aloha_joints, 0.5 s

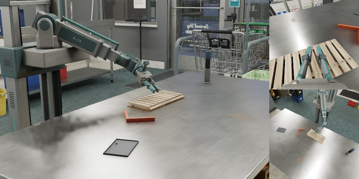R joints -37 63 33 33 -76 -50 -74, 616 214 79, 84 -30 -45, -36 -93 -4, 14. Torso joints 690. Base. Camera 1687 -1411 578, -58 78 -25, 81 59 -1
[-0.646, 1.101, 0.033, 0.033, -1.331, -0.880, -1.284, 0.15, 0.690, 0.000, 0.000, 0.000]

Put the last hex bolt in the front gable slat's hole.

[-0.305, 1.211, 0.025, 0.025, -0.830, -0.686, -1.854, 0.12, 0.690, 0.000, 0.000, 0.000]
